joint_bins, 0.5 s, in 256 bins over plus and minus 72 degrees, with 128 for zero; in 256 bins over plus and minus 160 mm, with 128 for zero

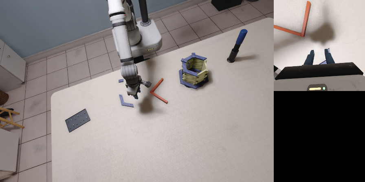R joints 8 28 110 0 43 -67, 553 -68 92, 0 0 -100, 86 -52 0, 35. Torso joints 419. Base. Camera 1062 -42 937, -53 -2 -85, 23 96 -17

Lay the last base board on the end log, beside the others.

144 137 122 128 124 105 82 128 128 128 128
